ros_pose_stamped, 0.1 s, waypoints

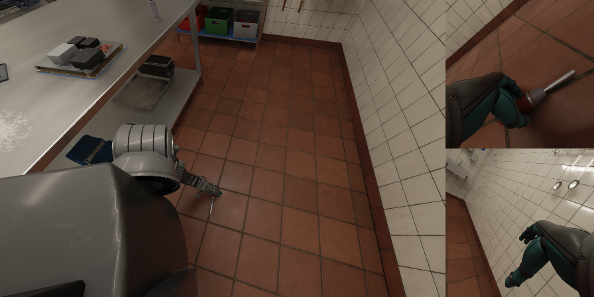R 569 -241 784, 47 17 -87, 82 29 50, 87, tips 15 -4 125, 21 98 125, 3 97 125, -13 98 122. L 150 334 22, -8 4 -100, -94 32 9, 41, tips 15 -20 124, 24 -75 125, 6 -75 125, -10 -42 57. Base. Head 80 60. Camera 171 66 1155, 9 49 -87, 98 -17 0
right_pose: {position: {x: 0.5688, y: -0.2414, z: 0.7837}, orientation: {x: 0.555, y: 0.791, z: 0.212, w: 0.147}}
right_gripper: {position: 0.0870}
right_thumb: {thumb_x: 0.0150, thumb_y: -0.0043, thumb_z: 0.1246}
right_index: {index_x: 0.0211, index_y: 0.0980, index_z: 0.1253}
right_middle: {middle_x: 0.0035, middle_y: 0.0974, middle_z: 0.1253}
right_ring: {ring_x: -0.0129, ring_y: 0.0982, ring_z: 0.1217}
left_pose: {position: {x: 0.1503, y: 0.3344, z: 0.0224}, orientation: {x: 0.582, y: -0.812, z: -0.039, w: 0.019}}
left_gripper: {position: 0.0409}
left_thumb: {thumb_x: 0.0151, thumb_y: -0.0195, thumb_z: 0.1241}
left_index: {index_x: 0.0238, index_y: -0.0754, index_z: 0.1253}
left_middle: {middle_x: 0.0062, middle_y: -0.0755, middle_z: 0.1254}
left_ring: {ring_x: -0.0098, ring_y: -0.0420, ring_z: 0.0568}
base: {forward: 0.0000, left: 0.0000, turn_left: 0.000}
head: {pan: 1.397, tilt: 1.046}

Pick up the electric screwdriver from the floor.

right_pose: {position: {x: 0.5690, y: -0.2413, z: 0.7837}, orientation: {x: 0.555, y: 0.791, z: 0.212, w: 0.147}}
right_gripper: {position: 0.0873}
right_thumb: {thumb_x: 0.0152, thumb_y: -0.0048, thumb_z: 0.1243}
right_middle: {middle_x: 0.0035, middle_y: 0.0975, middle_z: 0.1253}
right_ring: {ring_x: -0.0128, ring_y: 0.0978, ring_z: 0.1217}
left_pose: {position: {x: 0.1479, y: 0.3273, z: 0.0210}, orientation: {x: 0.583, y: -0.811, z: -0.043, w: 0.016}}
left_gripper: {position: 0.0414}
left_thumb: {thumb_x: 0.0152, thumb_y: -0.0185, thumb_z: 0.1241}
left_index: {index_x: 0.0236, index_y: -0.0751, index_z: 0.1252}
left_middle: {middle_x: 0.0062, middle_y: -0.0751, middle_z: 0.1254}
left_ring: {ring_x: -0.0098, ring_y: -0.0398, ring_z: 0.0660}
base: {forward: -0.0003, left: 0.0002, turn_left: 0.000}
head: {pan: 1.393, tilt: 1.046}
